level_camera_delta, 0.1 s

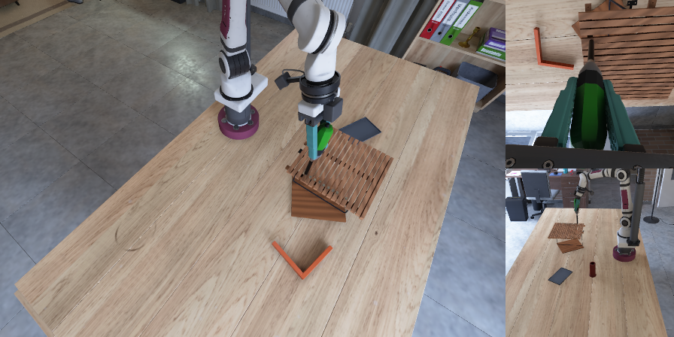R 153 420 296, 21 96 -20, 71 0 71, 31. Camera 725, 0 87 50, 100 0 0

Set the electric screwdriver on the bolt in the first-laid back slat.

R500500500500500500490
